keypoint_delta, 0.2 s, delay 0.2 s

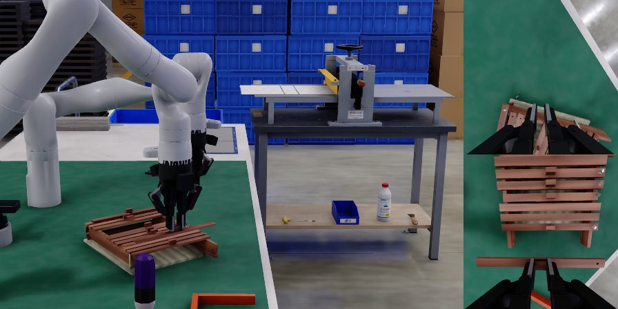R -126 538 1532, -1 100 0, 82 0 58, 17. L -104 533 1834, 0 100 0, 80 0 -61, 11. Camera 669, 0 24 97, 100 0 0

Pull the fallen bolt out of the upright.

R527500452506501500496501494 L489500467492500493512500510
